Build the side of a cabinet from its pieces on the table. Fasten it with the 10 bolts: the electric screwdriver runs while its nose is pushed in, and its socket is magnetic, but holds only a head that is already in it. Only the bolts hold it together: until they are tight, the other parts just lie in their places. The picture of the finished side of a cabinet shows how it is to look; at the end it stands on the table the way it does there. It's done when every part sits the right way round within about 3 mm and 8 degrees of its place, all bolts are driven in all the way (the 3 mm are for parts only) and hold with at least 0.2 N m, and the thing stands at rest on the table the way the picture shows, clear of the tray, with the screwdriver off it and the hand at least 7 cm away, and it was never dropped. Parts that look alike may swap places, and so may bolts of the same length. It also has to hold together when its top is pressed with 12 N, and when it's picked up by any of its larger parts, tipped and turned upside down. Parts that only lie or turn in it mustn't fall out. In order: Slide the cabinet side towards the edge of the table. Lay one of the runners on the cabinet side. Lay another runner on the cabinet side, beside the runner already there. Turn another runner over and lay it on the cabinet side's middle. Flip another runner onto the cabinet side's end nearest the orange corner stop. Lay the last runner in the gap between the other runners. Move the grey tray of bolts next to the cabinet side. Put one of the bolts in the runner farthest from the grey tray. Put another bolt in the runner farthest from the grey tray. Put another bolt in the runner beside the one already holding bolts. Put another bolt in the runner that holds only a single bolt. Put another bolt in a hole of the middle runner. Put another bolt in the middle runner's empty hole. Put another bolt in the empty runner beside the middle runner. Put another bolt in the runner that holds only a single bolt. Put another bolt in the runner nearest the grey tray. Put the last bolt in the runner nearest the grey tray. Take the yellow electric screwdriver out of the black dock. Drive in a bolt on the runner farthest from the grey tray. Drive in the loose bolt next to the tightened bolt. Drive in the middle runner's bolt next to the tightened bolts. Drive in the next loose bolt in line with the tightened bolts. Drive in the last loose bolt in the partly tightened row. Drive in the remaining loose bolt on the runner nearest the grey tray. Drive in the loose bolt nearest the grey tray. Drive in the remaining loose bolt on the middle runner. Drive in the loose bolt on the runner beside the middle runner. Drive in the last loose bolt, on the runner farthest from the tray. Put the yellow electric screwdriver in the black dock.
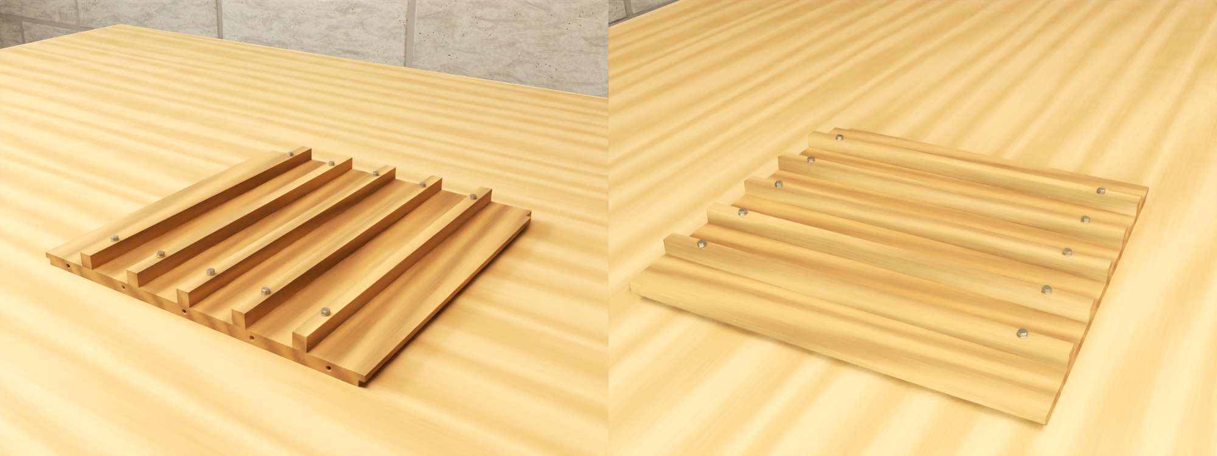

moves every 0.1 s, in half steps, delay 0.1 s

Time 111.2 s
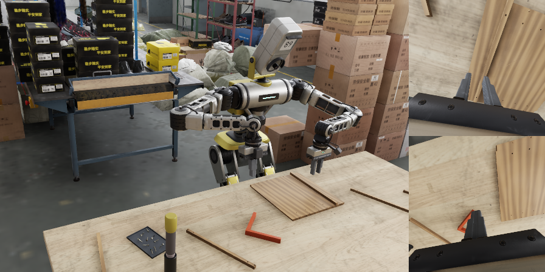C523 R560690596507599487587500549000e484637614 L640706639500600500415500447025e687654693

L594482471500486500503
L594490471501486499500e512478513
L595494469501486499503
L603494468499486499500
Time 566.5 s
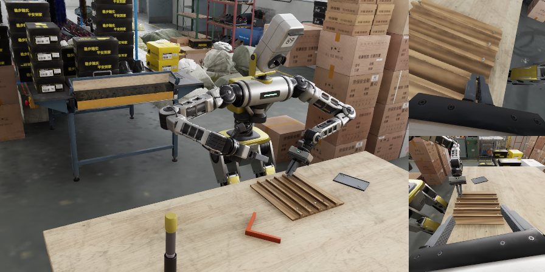C523 R562665591577546544557480420100e473640622 L610717652449575457437501577006e691663723

hold
hold
hold
hold
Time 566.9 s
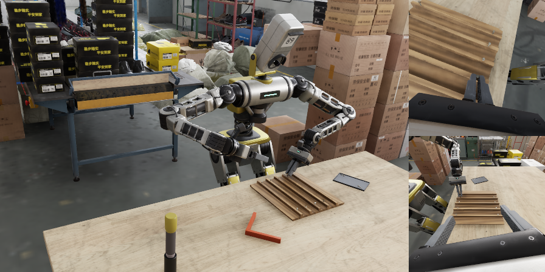C523 R562665591577546544557480420100e473640622 L610717652449575457437501577006e691663723

hold
hold
hold
hold
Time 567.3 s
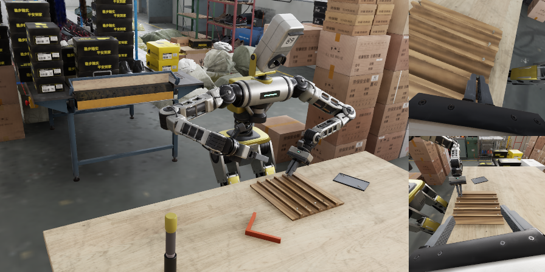C523 R562665591577546544557480420100e473640622 L610717652449575457437501577006e691663723

hold
hold
hold
hold
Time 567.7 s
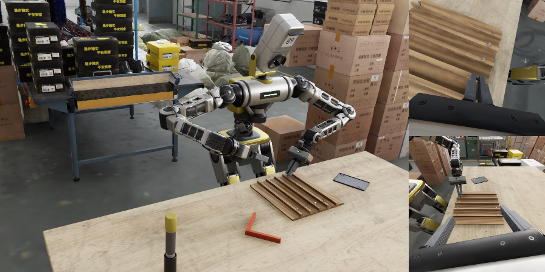C523 R562665591577546544557480420100e473640622 L610717652449575457437501577006e691663723

hold
hold
hold
hold
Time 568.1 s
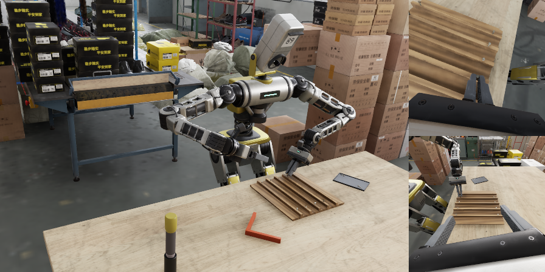C523 R562665591577546544557480420100e473640622 L610717652449575457437501577006e691663723

hold
hold
hold
hold
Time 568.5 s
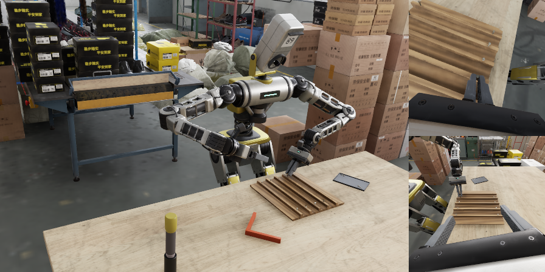C523 R562665591577546544557480420100e473640622 L610717652449575457437501577006e691663723

hold
hold
hold
hold
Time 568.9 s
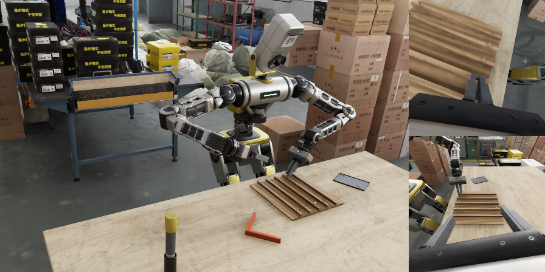C523 R562665591577546544557480420100e473640622 L610717652449575457437501577006e691663723

hold
hold
hold
hold
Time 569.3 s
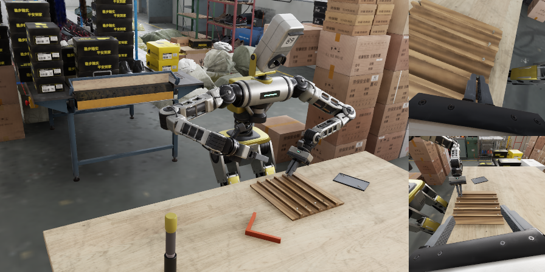C523 R562665591577546544557480420100e473640622 L610717652449575457437501577006e691663723

hold
hold
hold
hold
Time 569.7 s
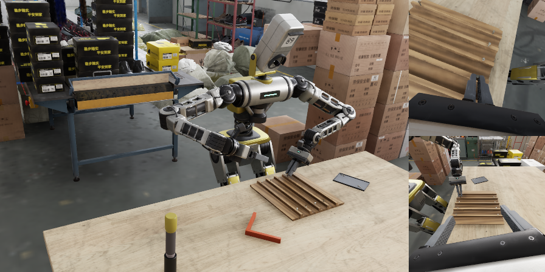C523 R562665591577546544557480420100e473640622 L610717652449575457437501577006e691663723

hold
L500500500500500500515
L500500500500500500514
hold
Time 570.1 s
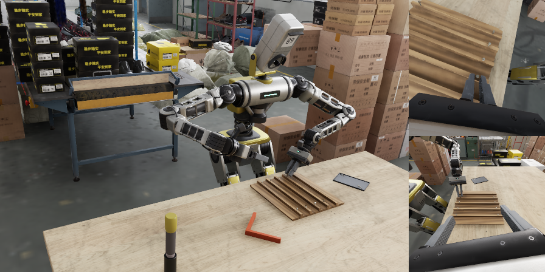C523 R562665591577546544557480420100e473640622 L610717652449575457437501577021e691663723

hold
L500498500
L501492501
L504482502
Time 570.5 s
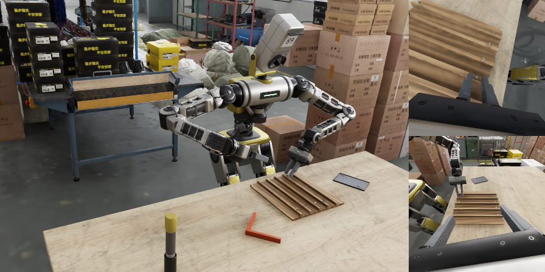C523 R562665591577546544557480420100e473640622 L610716652449575458437501578020e691663723

L513470502499504496500
L524462499497512489500
L544464494493522476500
L565470490491532464500
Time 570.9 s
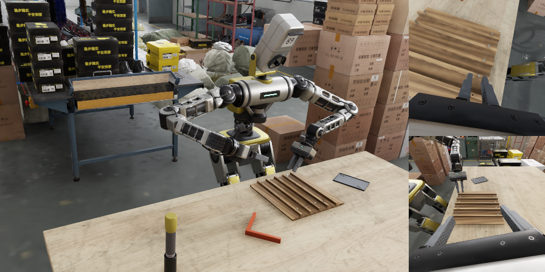C523 R562665591577546544557480420100e473640622 L614710652451577459442506581020e693658723

L581480489490542455500
L589486489488548450500
L592488486487550449500
L594492488487548446500
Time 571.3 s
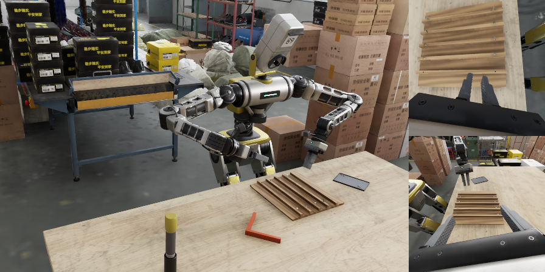C523 R562665591577546544557480420100e473640622 L632705650468588465477529593020e697647722

L594498488487548446500
L594500485486550447500
L591504485486550447500
L591508485487548446500
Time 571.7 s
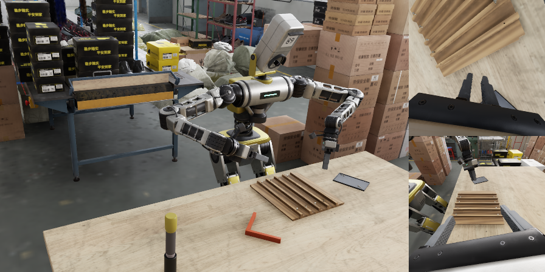C523 R562665591577546544557480420100e473640622 L653705647491592463526538589020e698641725

L592512486487548446500
L595516489486548447500
L596518491486548447500
L593522493487548449500
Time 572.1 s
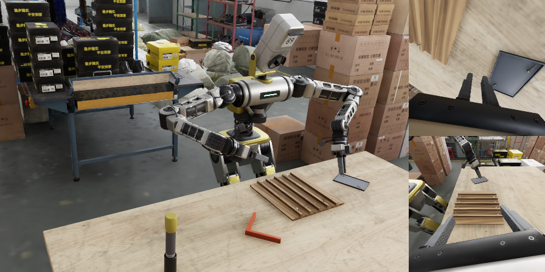C523 R562665591577546544557480420100e473640622 L674708644512587453569527567020e698639730

L582528493488544453500
L567534494490538460500
L544536497492526472500
L527532496495514483500e500506497
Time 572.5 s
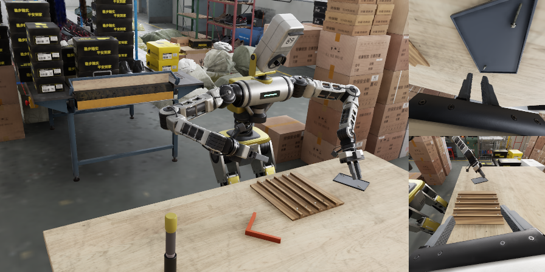C523 R562665591577546544557480420100e473640622 L690714642523577440591504540020e697640737

L513524499
L504514499499502499500
L500506500
hold
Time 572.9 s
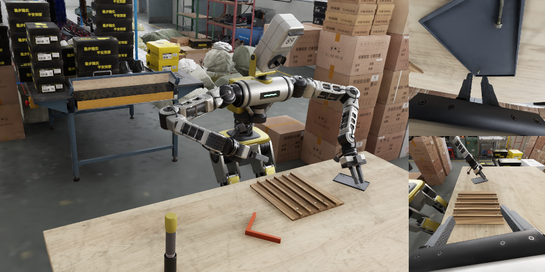C523 R562665591577546544557480420100e473641622 L693719642524574438593500536020e697641736

hold
hold
hold
hold
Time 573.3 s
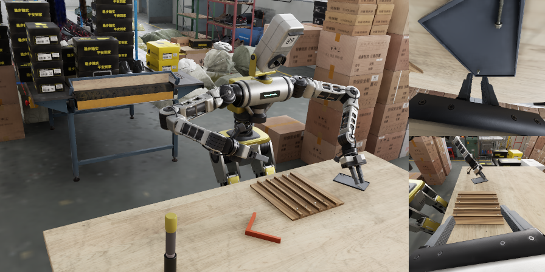C523 R562665591577546544557480420100e473641622 L693719642524574438593501536020e697642736

hold
hold
hold
hold
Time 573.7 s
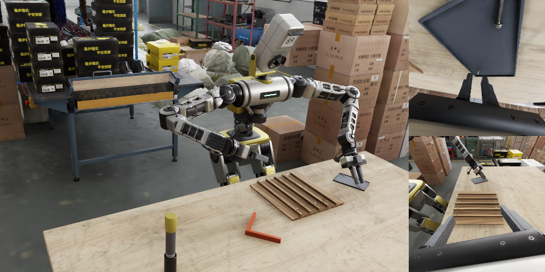C523 R562665591577546544557480420100e473641622 L693719642524574438593501536020e697642736

hold
hold
hold
hold
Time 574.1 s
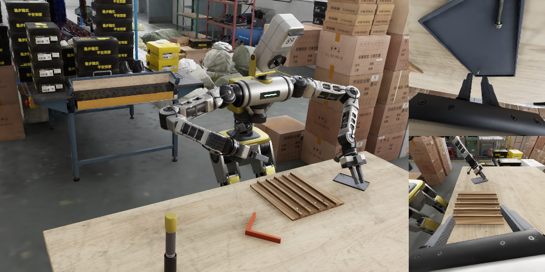C523 R562665591577546544557480420100e473641622 L693719642524574438593501536020e697642736

hold
hold
hold
hold
